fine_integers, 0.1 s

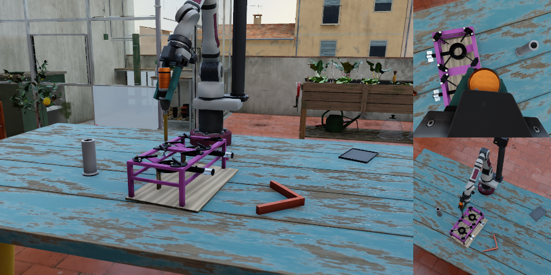R 424 -32 241, 40 -17 -90, -39 -92 0, 35. Camera 1343 339 364, -94 -25 -24, -26 97 1
42444,-3214,24139,29159,-5858,6716,3461

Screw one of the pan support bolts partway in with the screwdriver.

42542,-3218,24939,29162,-5862,6738,2463
